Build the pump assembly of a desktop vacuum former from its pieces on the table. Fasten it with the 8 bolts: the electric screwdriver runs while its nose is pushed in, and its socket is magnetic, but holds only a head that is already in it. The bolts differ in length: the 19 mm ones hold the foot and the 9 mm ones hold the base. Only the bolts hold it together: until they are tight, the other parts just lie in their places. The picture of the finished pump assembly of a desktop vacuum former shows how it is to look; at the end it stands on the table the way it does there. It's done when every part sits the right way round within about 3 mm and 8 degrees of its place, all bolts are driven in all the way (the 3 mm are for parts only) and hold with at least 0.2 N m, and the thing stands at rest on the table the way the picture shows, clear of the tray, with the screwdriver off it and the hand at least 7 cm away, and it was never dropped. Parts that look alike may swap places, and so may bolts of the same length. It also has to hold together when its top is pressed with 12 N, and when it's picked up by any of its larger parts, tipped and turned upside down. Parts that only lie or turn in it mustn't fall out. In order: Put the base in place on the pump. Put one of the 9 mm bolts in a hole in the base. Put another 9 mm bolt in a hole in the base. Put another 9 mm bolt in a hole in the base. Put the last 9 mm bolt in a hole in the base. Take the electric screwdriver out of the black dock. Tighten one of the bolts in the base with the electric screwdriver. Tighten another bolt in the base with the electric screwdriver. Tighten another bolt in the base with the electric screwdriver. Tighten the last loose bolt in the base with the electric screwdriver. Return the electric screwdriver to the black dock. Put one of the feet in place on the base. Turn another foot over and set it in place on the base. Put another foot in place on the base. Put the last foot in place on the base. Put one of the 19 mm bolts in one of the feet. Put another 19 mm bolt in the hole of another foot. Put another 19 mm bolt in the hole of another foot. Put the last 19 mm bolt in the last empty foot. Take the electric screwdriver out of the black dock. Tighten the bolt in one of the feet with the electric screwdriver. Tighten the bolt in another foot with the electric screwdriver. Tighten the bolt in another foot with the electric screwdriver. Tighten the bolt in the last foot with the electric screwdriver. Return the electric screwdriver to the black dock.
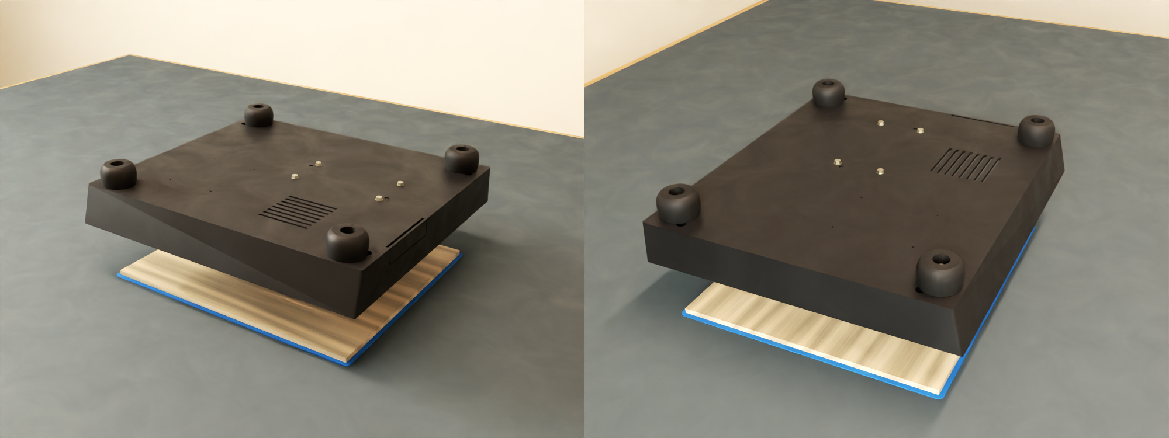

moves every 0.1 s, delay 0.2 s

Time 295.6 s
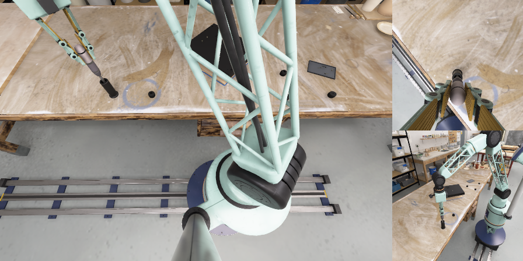C565 R393601377499600501570500571031e475456317 E474565

R529462514
R544479518
R553493521
R555498522
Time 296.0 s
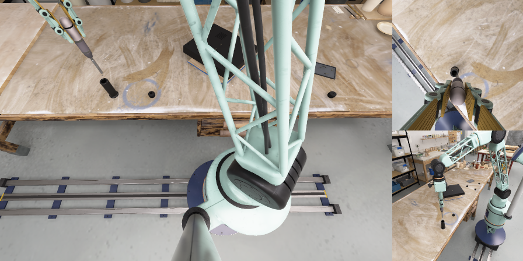C565 R399580380499600501570500571031e485450312 E474565

R555500522
R555502521
R556502521
R555502522
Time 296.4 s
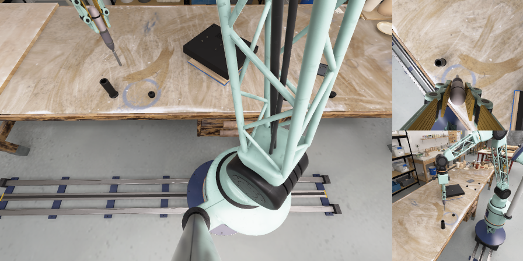C565 R421579389497600500570502571031e498445312 E474565

R555501522
R555502521
R554502521
R553503521
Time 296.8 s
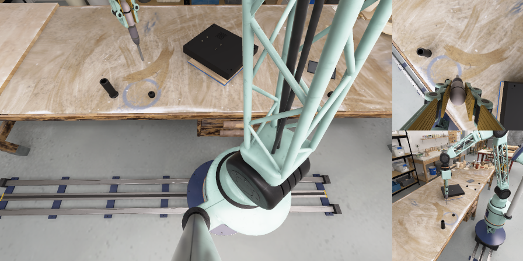C565 R444580397498600500570502571031e509443313 E474565

R553503522
R554502523
R555501523
R555501522
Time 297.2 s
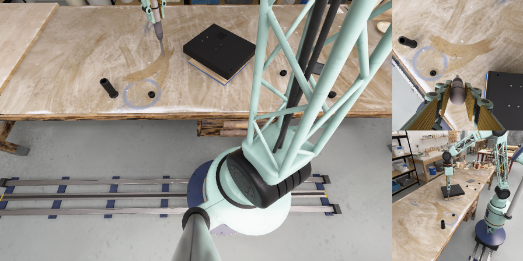C565 R467581406498600500570502571031e517441314 E474565

R555502521502500498500
R555504521
R555503521
R554502523
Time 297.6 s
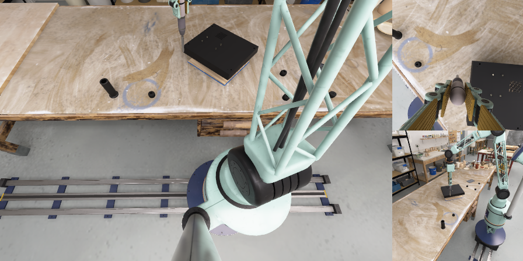C565 R490582415497600500570502571031e525441317 E474565

R551502522
R547504520
R540505516
R533505512
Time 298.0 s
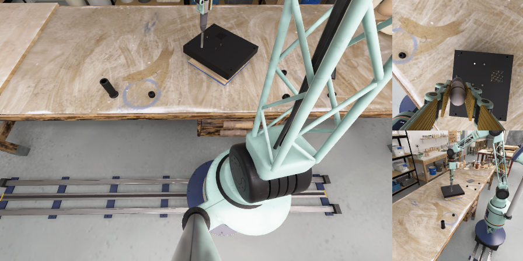C565 R512583424497600501570501571031e533442321 E474565

R522506508
R511510505
R503510503
hold
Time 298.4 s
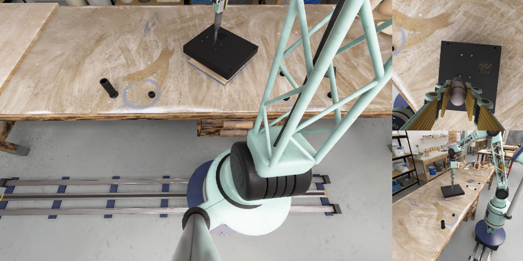C565 R526586429498600501570501571031e537444326 E474565

hold
hold
hold
hold
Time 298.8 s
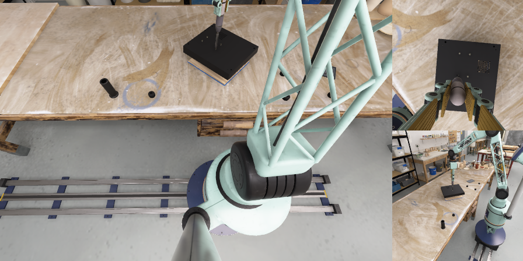C565 R527588430500600502570499571031e537444327 E474565

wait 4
R501500500
R502501501
R502502501
R501502501
hold
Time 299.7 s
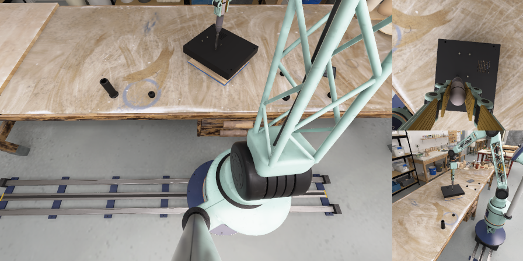C565 R528589430499600502570499571031e537444327 E474565

hold
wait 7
R500500500
R500502500
R500504500
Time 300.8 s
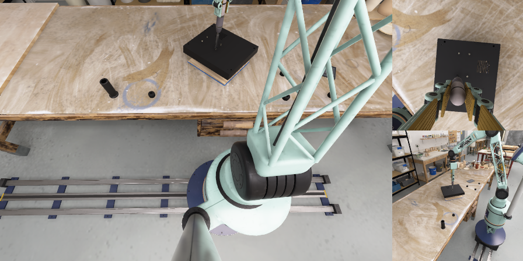C565 R528590430499600502570499571031e537444328 E474565

R500505500
R500506500
hold
R501503500
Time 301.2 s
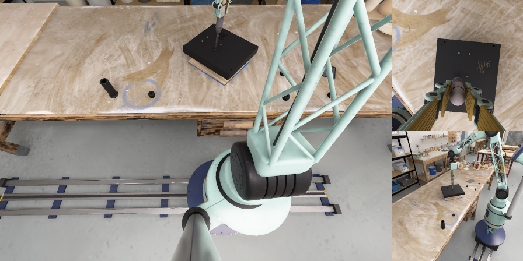C565 R528591430499600502570499571031e537445329 E474565

hold
R500503500
hold
R500504500
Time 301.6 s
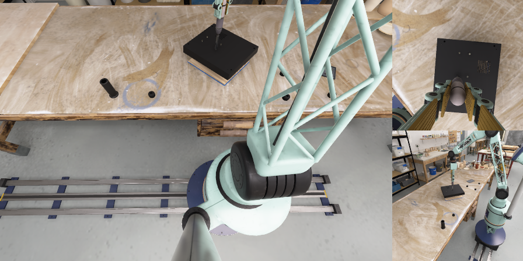C565 R528591430499600501570500571031e537445329 E474565

hold
hold
hold
R500504500
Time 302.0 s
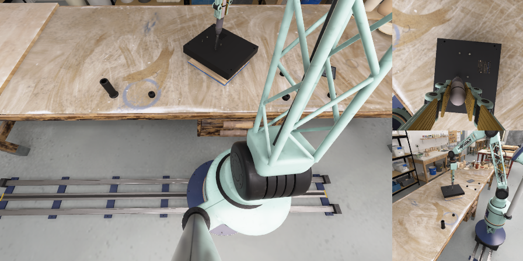C565 R528592430499600501570500571031e537445329 E474565

hold
hold
hold
R500504500
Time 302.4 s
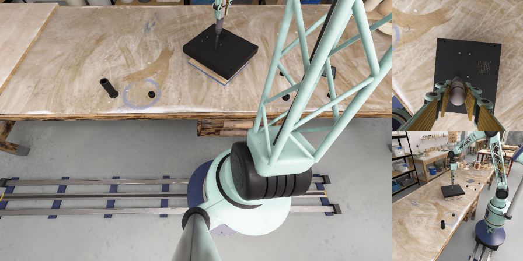C565 R528592430499600501570500571031e537445329 E474565

hold
hold
hold
R500504499
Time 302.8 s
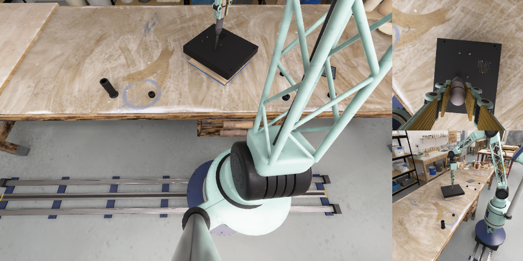C565 R528592430499600501570500571031e537445329 E474565

hold
hold
hold
R500504501
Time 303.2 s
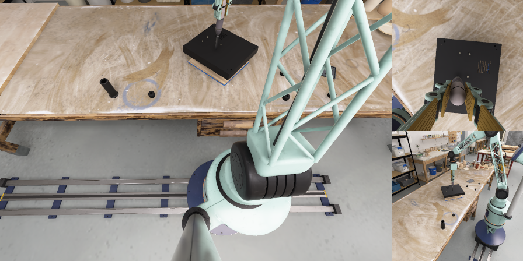C565 R528592430499600502570499571031e537445329 E474565

hold
hold
hold
R501504499
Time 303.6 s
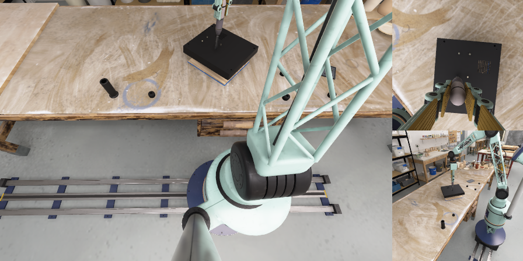C565 R528592430499600501570499571031e537445330 E474565

hold
R500504500
hold
R500505501500500499500
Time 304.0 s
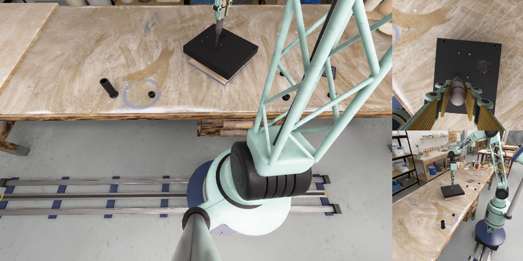C565 R528592430499600502570499571031e537445329 E474565

hold
hold
hold
hold
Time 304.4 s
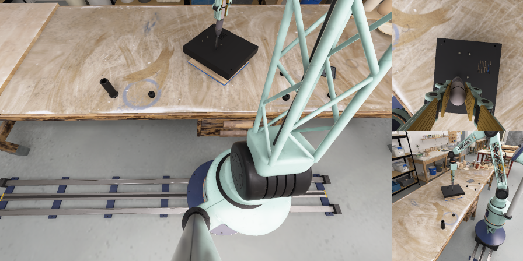C565 R528593430499600502570499571031e537445330 E474565

R500505500
hold
hold
hold
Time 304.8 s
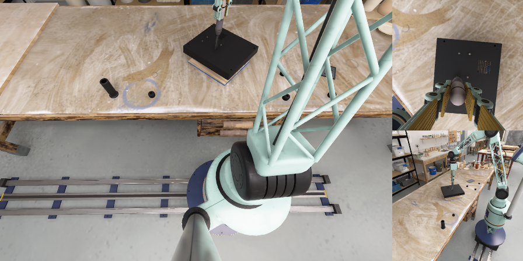C565 R528593430499600502570499571031e537445330 E474565

hold
hold
hold
hold
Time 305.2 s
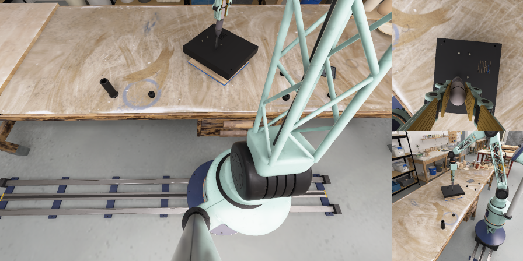C565 R528593430499600502570499571031e537445330 E474565

hold
hold
hold
hold
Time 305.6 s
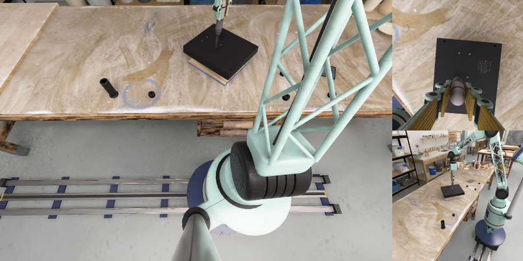C565 R528593430499600502570499571031e537445330 E474565

hold
hold
hold
hold
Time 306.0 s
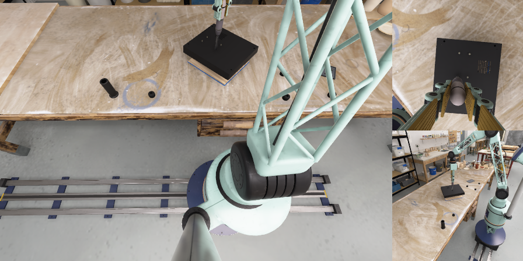C565 R528593430499600502570499571031e537445330 E474565

hold
hold
hold
hold
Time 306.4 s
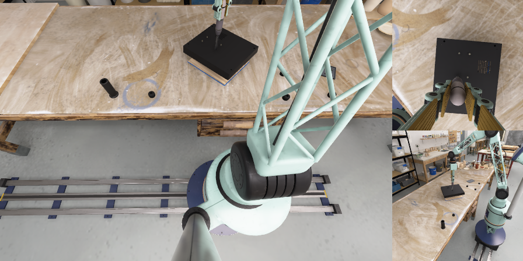C565 R528593430499600502570499571031e537445330 E474565

hold
hold
hold
hold
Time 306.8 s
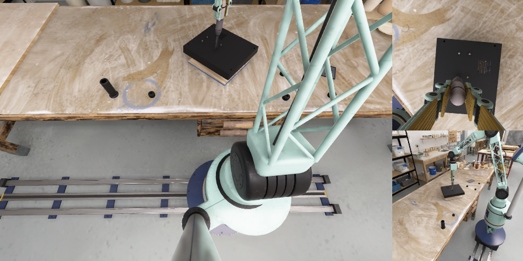C565 R528593430499600502570499571031e537445330 E474565

hold
hold
hold
hold
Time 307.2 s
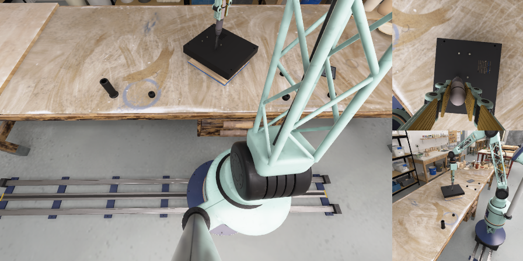C565 R528593430499600502570499571031e537445330 E474565

hold
hold
hold
hold
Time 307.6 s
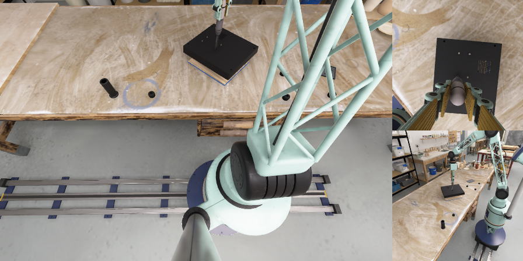C565 R528593430499600502570499571031e537445330 E474565

hold
hold
hold
hold
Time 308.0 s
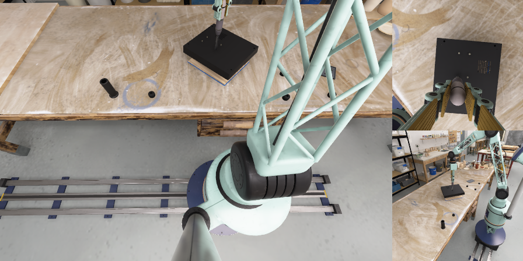C565 R528593430499600502570499571031e537445330 E474565

hold
hold
hold
hold
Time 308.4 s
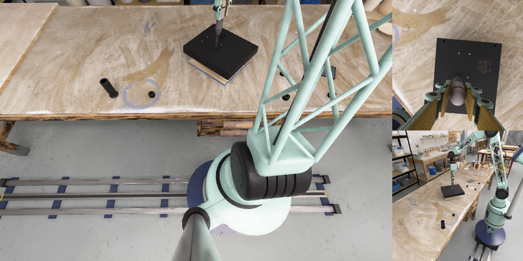C565 R528593430499600502570499571031e537445330 E474565

hold
hold
hold
hold
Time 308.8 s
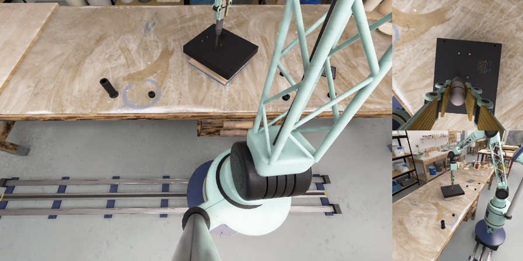C565 R528593430499600502570499571031e537445330 E474565

hold
hold
R501504500
R501499500
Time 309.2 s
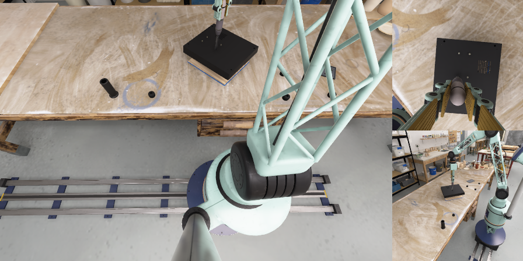C565 R528593430499600502570499571031e537445330 E474565

R501493501
R505485506
R512479513
R515482517
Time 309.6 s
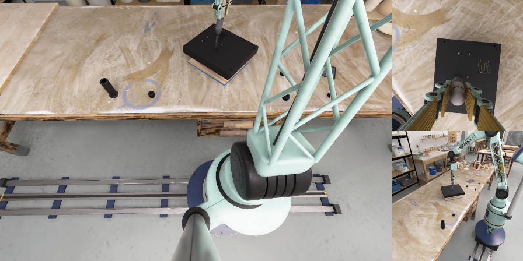C565 R528591430499600502570499571031e537445329 E474565

R516494519
R511506514
R506511506
R501507501
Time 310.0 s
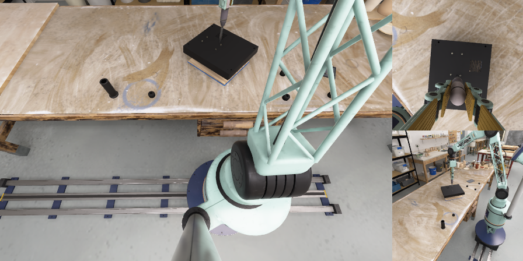C565 R533585437499600501570500571031e539446331 E474565

hold
R499499500
hold
hold
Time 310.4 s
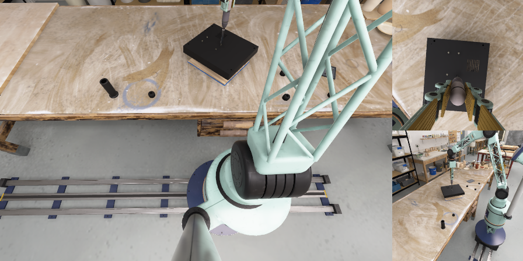C565 R535589438500600502570499571031e539447333 E474565

hold
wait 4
R500500500
R500502500
R500504500
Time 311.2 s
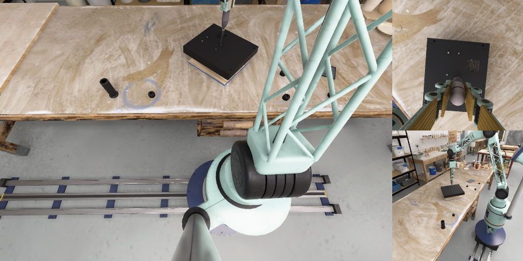C565 R535589438500600502570499571031e539447334 E474565

R500505500
R500505499
R500505499
R500506500
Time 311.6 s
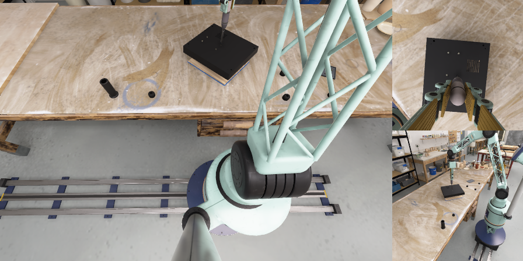C565 R535590438500600502570499571031e539447334 E474565

R500504500
hold
hold
R500504501
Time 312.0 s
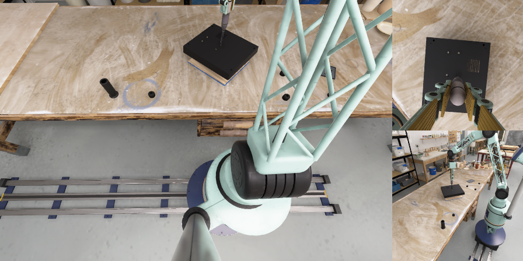C565 R535591438500600502570499571031e539447335 E474565

R501504500
R500504500
R500504500
hold
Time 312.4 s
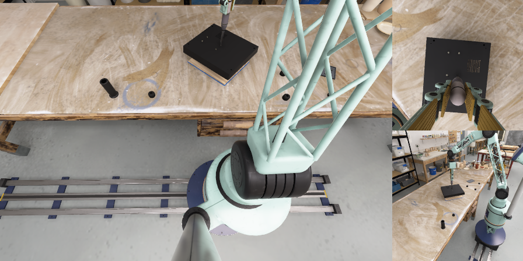C565 R535591438500600502570499571031e539447335 E474565

R500504500
R500504500
R500505500
hold
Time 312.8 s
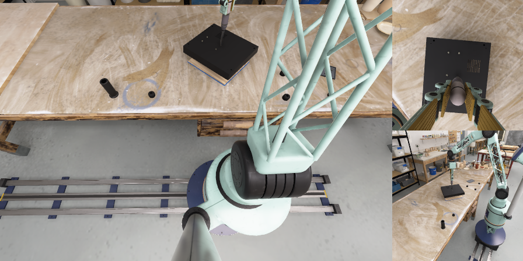C565 R535592438500600502570499571031e539447335 E474565

hold
R500505500
hold
hold
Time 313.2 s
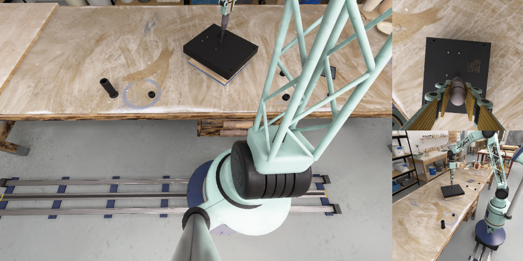C565 R535592438500600502570499571031e539448335 E474565

hold
hold
R500505500
hold
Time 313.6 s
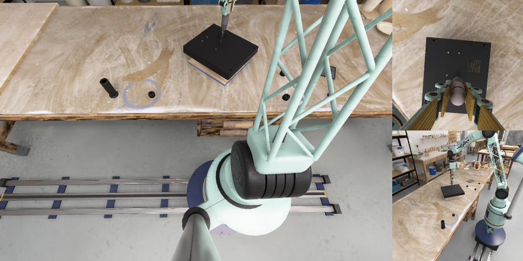C565 R535592438500600502570499571031e539447335 E474565

hold
hold
hold
hold
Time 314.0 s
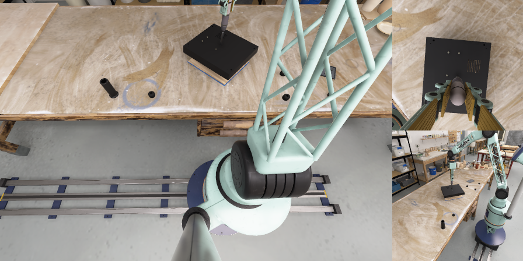C565 R535592438500600502570499571031e539447335 E474565

hold
hold
R500505500
hold
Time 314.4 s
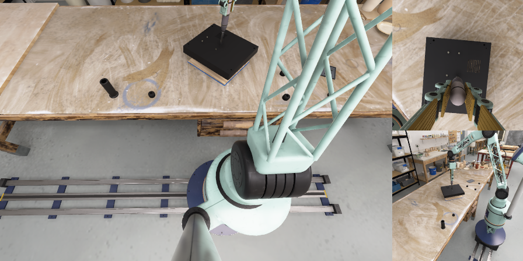C565 R535592438500600502570499571031e539448335 E474565

hold
hold
hold
hold
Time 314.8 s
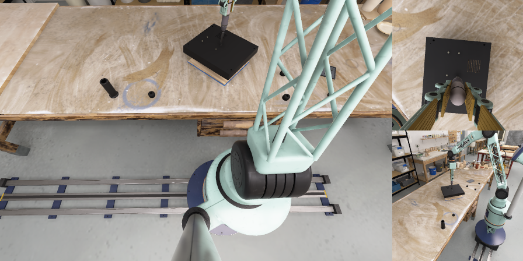C565 R535593438500600502570499571031e539447335 E474565

hold
hold
hold
R500505501
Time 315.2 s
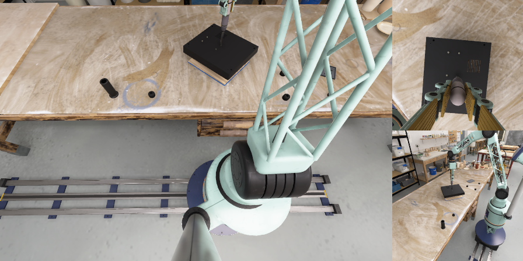C565 R535593438500600502570499571031e539448335 E474565

hold
R501505500
hold
hold
